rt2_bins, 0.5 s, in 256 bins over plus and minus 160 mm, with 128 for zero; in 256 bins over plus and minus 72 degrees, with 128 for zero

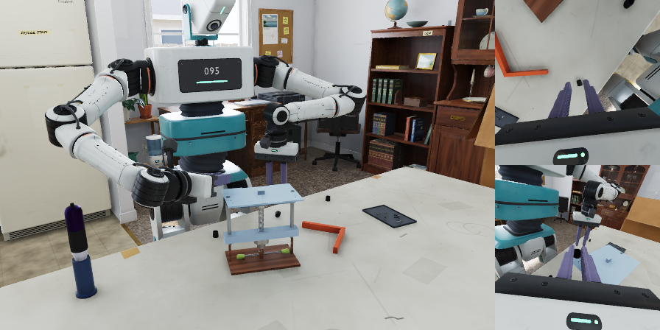R 403 -81 228, -56 80 -22, 82 58 2, 16. L 271 159 98, -6 5 -100, -70 -72 1, 30. Base. Camera 1258 -416 542, -86 41 -29, 44 90 -2

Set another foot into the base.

0 131 134 119 132 132 128 254 115 137 93 129 128 138 196 128 128 128
